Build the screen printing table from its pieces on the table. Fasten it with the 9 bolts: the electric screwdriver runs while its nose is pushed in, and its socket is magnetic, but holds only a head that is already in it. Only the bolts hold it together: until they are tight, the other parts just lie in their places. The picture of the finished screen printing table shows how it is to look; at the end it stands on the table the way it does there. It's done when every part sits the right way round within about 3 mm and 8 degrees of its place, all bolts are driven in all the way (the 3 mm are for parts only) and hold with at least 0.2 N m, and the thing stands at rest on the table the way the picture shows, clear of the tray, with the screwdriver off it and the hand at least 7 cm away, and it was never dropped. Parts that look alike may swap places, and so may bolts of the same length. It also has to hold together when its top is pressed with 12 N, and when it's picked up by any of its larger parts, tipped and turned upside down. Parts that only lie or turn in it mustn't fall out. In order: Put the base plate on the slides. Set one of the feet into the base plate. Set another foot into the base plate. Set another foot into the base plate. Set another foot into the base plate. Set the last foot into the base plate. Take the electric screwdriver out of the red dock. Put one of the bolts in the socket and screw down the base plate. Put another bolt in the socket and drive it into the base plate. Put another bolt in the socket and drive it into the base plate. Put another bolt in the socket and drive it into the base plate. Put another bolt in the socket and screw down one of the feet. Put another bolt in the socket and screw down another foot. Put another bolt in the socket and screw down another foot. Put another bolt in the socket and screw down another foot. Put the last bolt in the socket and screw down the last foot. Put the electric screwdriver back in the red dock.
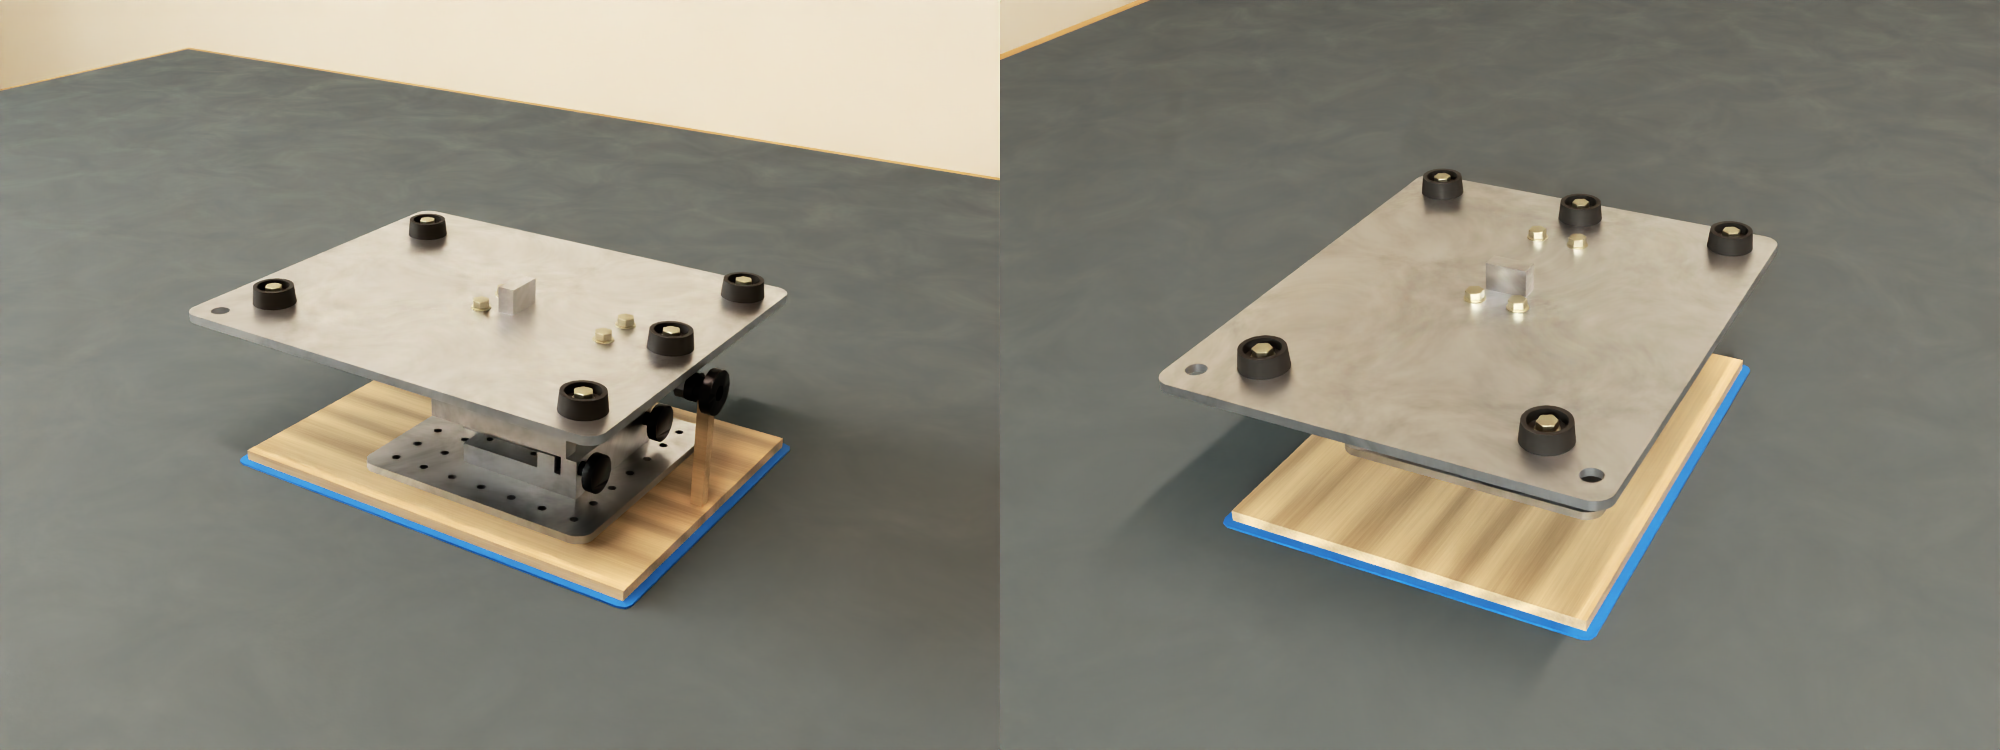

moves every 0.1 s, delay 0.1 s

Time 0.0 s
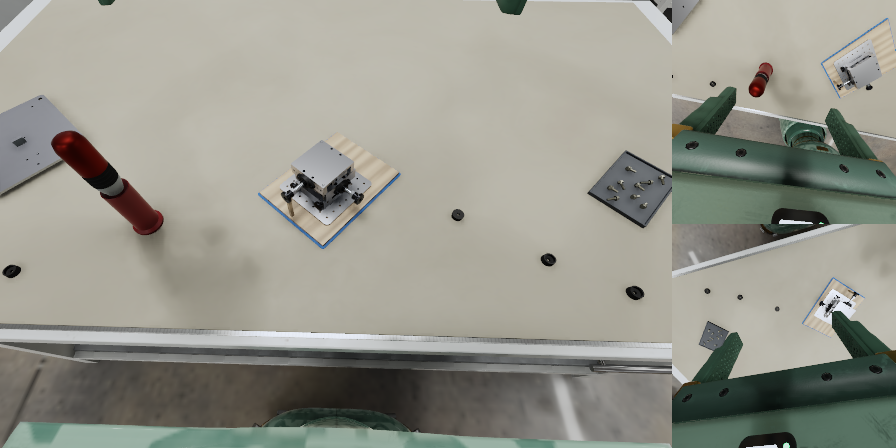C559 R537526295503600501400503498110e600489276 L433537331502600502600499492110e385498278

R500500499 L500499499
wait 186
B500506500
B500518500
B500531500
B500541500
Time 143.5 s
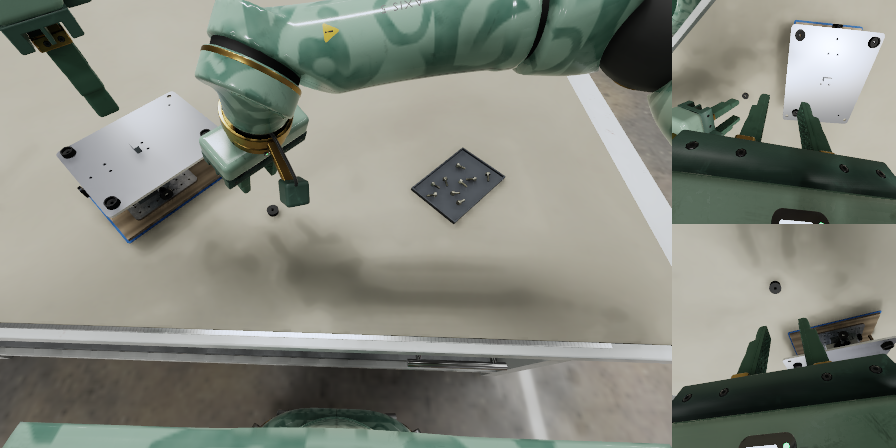C559 R471596324478594526431504428035e553528307 L432558324498600500442498581036e378525283

R500523500
R501514499
hold
R500501499
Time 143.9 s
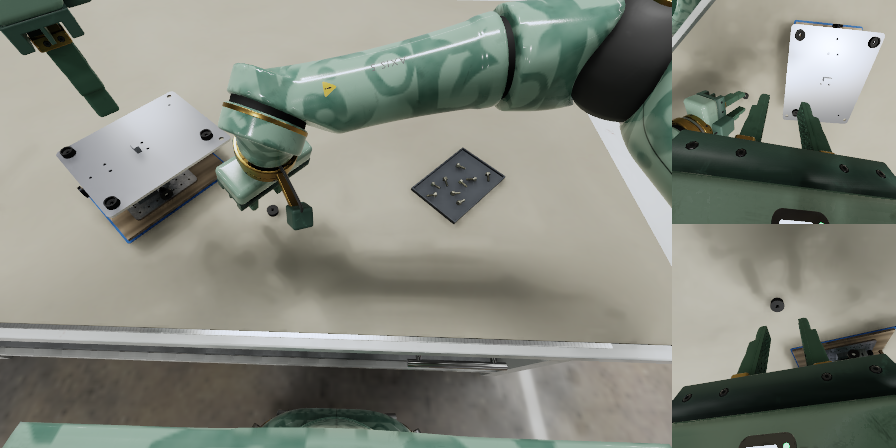C559 R471607325478594527431504428035e552534308 L432558324498600500442498581036e378525283

hold
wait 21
R501500500
R501504501
R501509501
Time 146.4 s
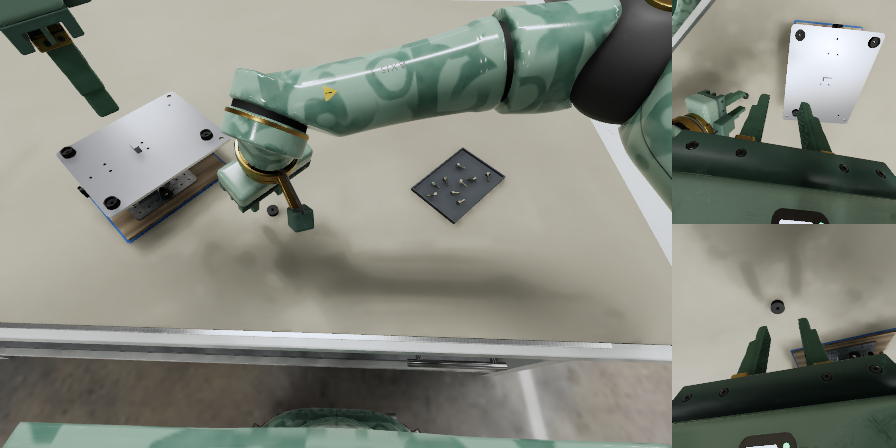C559 R471608325478594527431504428035e552534308 L432558324498600500442498581036e378525283

R501515502
R502518503
R501516502
R500513500
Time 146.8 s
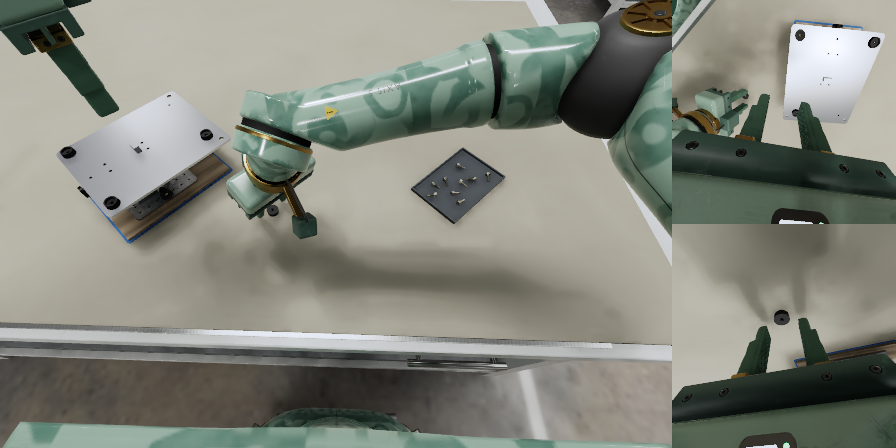C559 R472614326478594527431504428035e552538308 L432558324498600500442498581036e378525283

R500509499
R501504500
R501501500
R500500499500500500479
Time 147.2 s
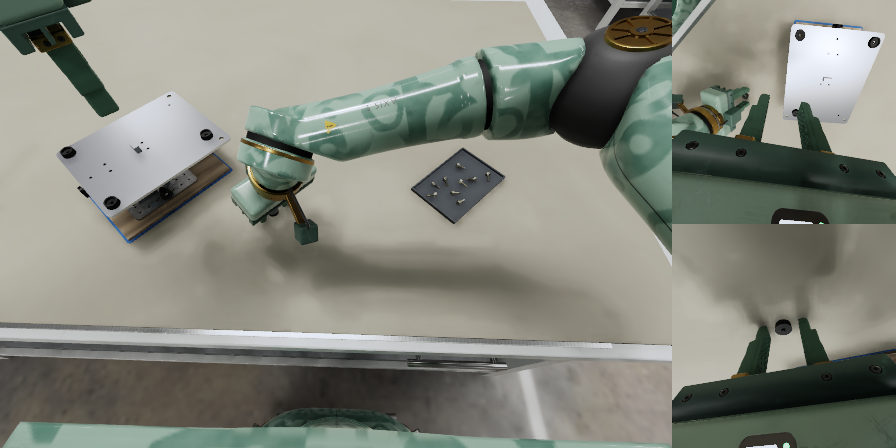C559 R472618326478594527431504428036e552540308 L432558324498600500442498581036e378525283

hold
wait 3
R500500500500500500495
hold
hold
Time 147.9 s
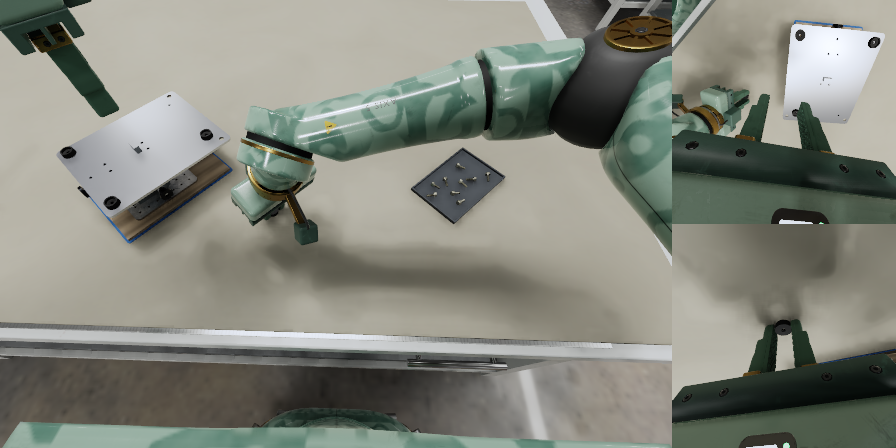C559 R472618326478594526431504428019e552541308 L432558324498600500442498581036e378525283

hold
Re494480500
hold
hold
hold
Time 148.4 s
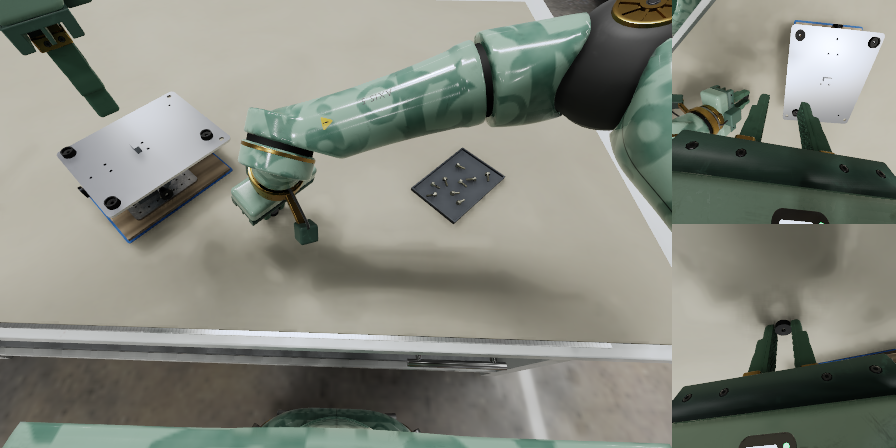C559 R472618326478594527431504428019e550536308 L432559325498600500442498581036e378525283

hold
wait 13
R500494499
R501487499500501501500
R503481499496508507500
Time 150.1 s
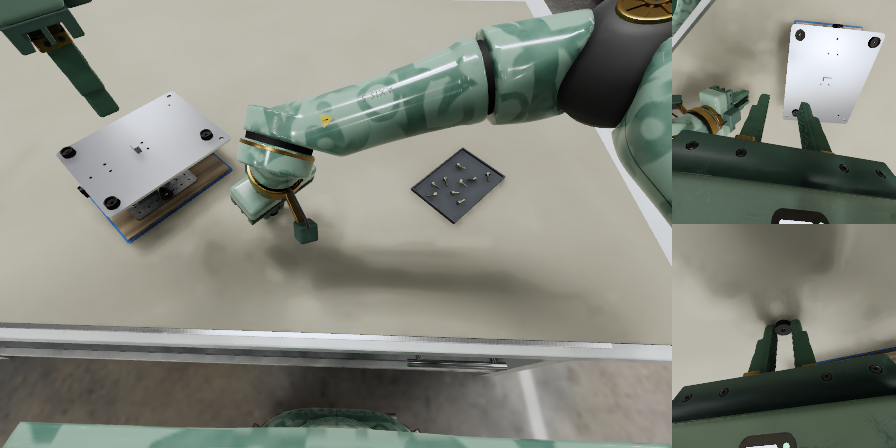C559 R472616326478594527431504428019e550535308 L432559324498600500442498581036e378525283

R506480499489516514500
R508483499484521519500 L507500500501503498500
R508486500482523520500 L514501501501508495500
R508487499481523520500 L526503501503515491500
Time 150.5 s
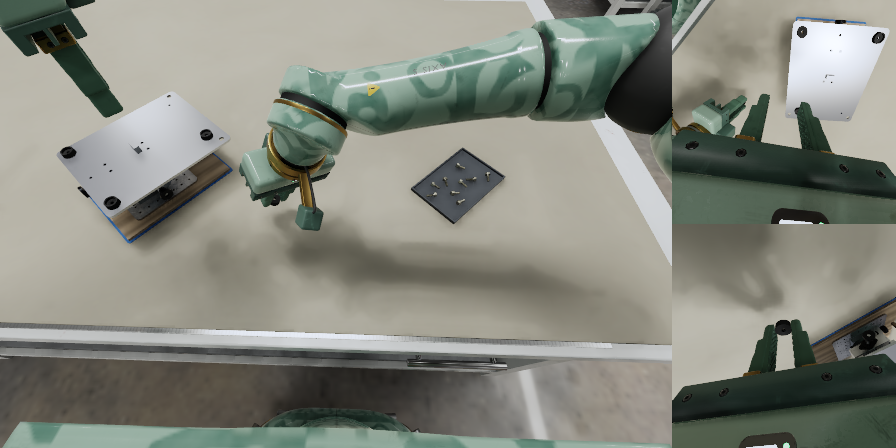C559 R473609324463591518417476449019e561537308 L434559325500600501445499583036e378526283

R508488498479522519500 L538506501505520487500
R508488498477521518500 L545506502508524485500
R507488499476521517500 L547505502510526484500
R507487499475520516500 L547505502512526484500
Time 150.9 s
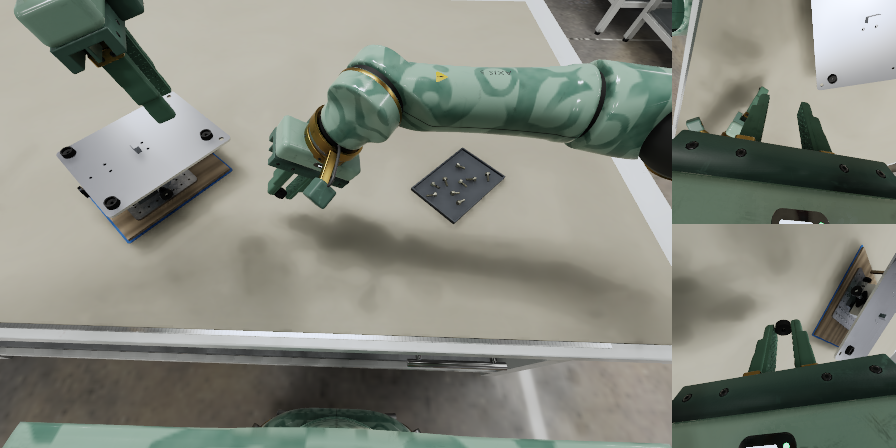C559 R474603322443582505418443492019e576548305 L450561326520598507473499596036e382534288

R508485499474519516500 L548504502513526484500
R509485499472518516500 L548504502515525484500
R510485499471516515500 L548505502517524484500e528548508
R509486498471514513500 L547504501517522486500e544562507
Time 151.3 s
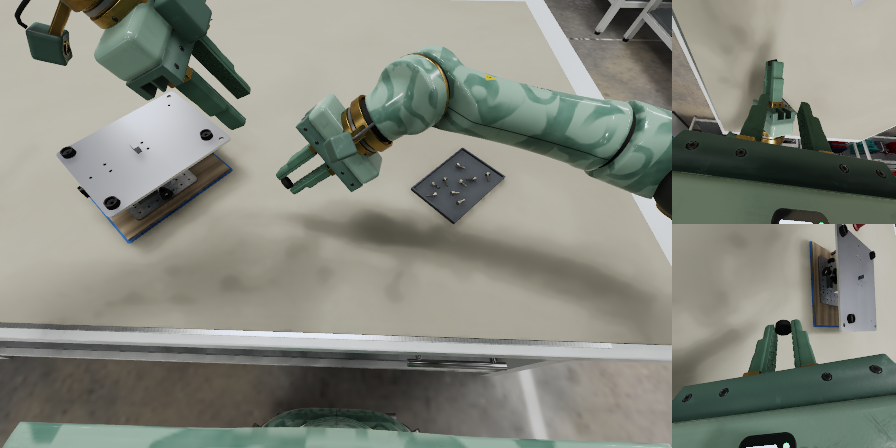C559 R476595320425566493437433539019e586558299 L472563328545588513509480598036e390550293

R508487498470513513500 L544503499517520487500e573578502
R508486499469512512500 L535503498514515490500e581573493
R509485499468510512500 L524504499511509493500e570551488
R509485499467509511500 L513502499507505496500e544527490
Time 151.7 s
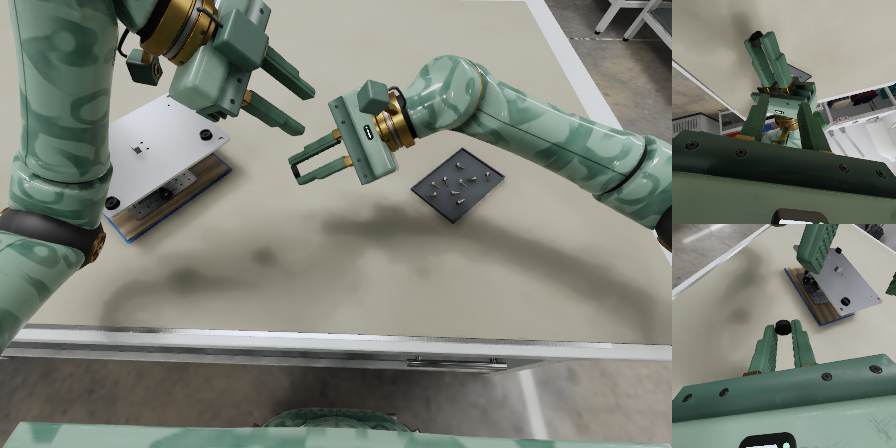C559 R479586320413546483459451577019e591566293 L489564328564575517529457585036e416579294

R509486499466507511500 L505501499
R509485499466505511500
R510486501466504510500
R511486501466502509500
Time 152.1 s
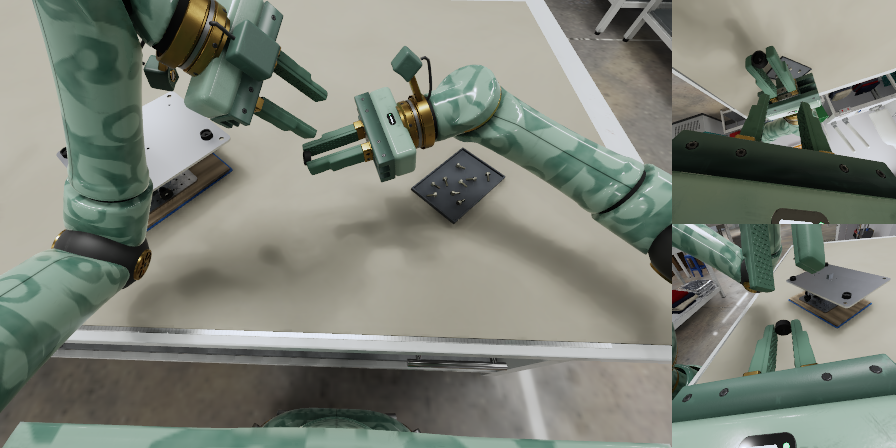C559 R483577320405520475473492596019e593573288 L492565328566573518530452583036e428586292

R511485500465500509500
R511485500465498509500
R512485501465497509500
R512485500466495509500
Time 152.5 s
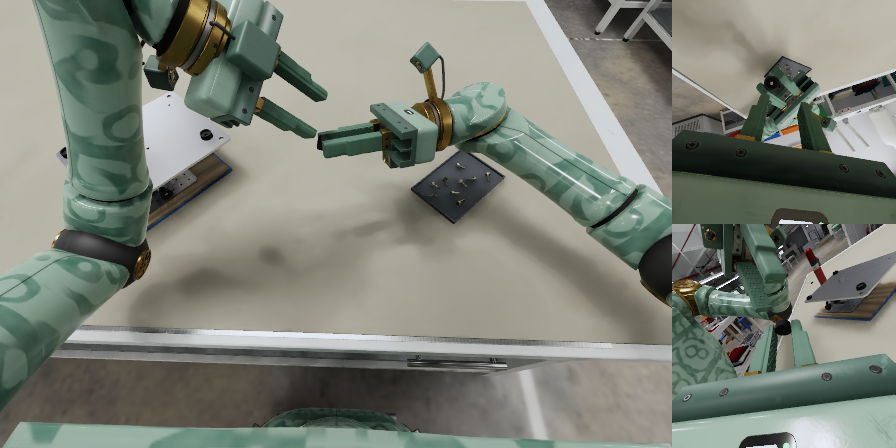C559 R488569323404493471471539587019e593578285 L492565328566573518530452583036e428586292

R512485500468493508500
R510488500473493507500
R507491500480494505500
R504495499489496503500
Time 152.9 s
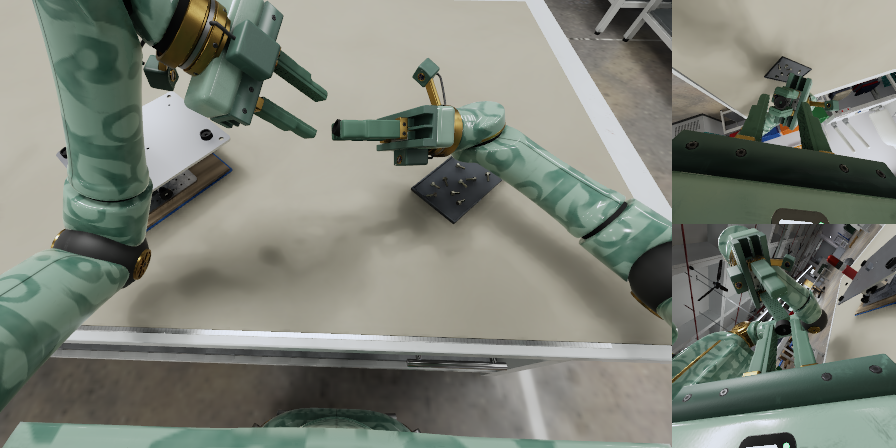C559 R494563325409470471458569559019e592581283 L491565328566573518530452583036e428586292

R502498499496499501500
hold
hold
hold
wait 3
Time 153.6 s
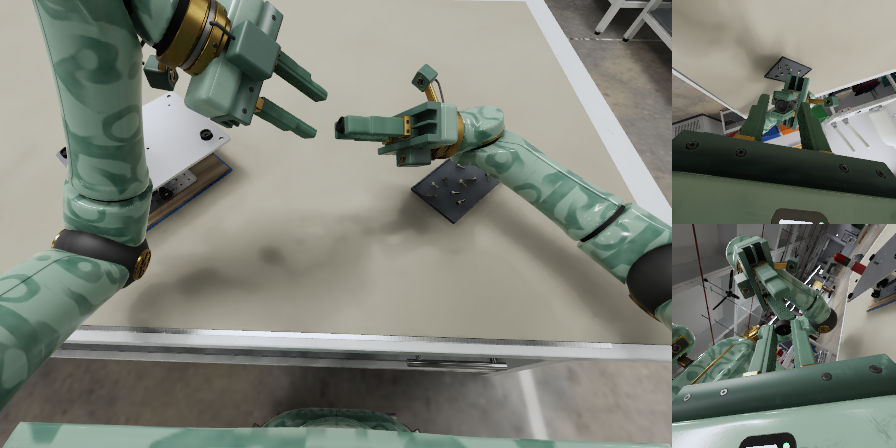C559 R494562325410467471456572554019e592582282 L491565328566573518530452583036e428586292

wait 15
L501500500
L505501499
L510503499
L512505499
L511505499
